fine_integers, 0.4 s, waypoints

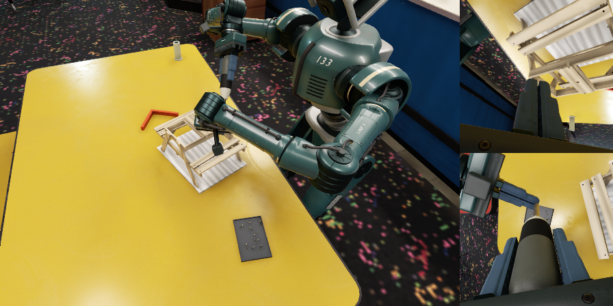R 375 -55 394, 35 61 -71, 26 -79 -55, 36. L 436 51 287, -29 -50 -82, 86 -50 0, 1. Base. Camera 667 712 885, -26 -66 -70, -93 37 0
37501,-5452,39440,-24276,-1717,-5648,3565,43597,5099,28685,23700,13606,-7527,107,0,0,0

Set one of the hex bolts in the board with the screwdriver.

37520,-5472,39516,-23824,2104,-4303,0,43867,4975,28839,23680,13610,-7560,0,-1,-8,1
